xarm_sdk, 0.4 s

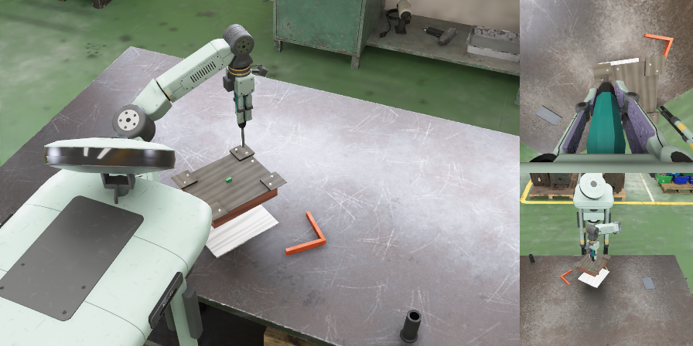R 746 0 356, 0 0 -100, -64 -77 0, 27. Base. Camera -530 -610 1448, 67 29 -69, 39 -92 -1
arm.set_servo_cartesian([746.0, -0.3, 356.0, 179.8, 0.0, -39.5])
arm.set_gripper_position(189)
base.move(0.0, 0.0, 0.0)

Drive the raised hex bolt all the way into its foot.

arm.set_servo_cartesian([739.2, 8.5, 356.9, 179.7, 0.5, -2.6])
arm.set_gripper_position(0)
base.move(-0.1, -0.1, 0.0)
